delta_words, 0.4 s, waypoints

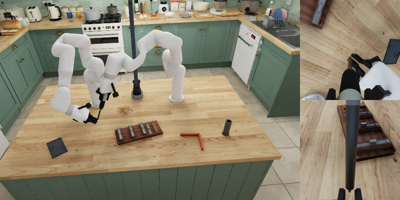R -407 913 1020, 78 62 5, 8 -2 -100, 11. L -305 729 1027, -36 93 -5, -69 -30 -66, 34. Camera 1028, -2 60 80, 100 3 0

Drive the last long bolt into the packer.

R left 23 down 1 near 5 tipnear 1 L right 9 up 20 tipaway 0 close 34
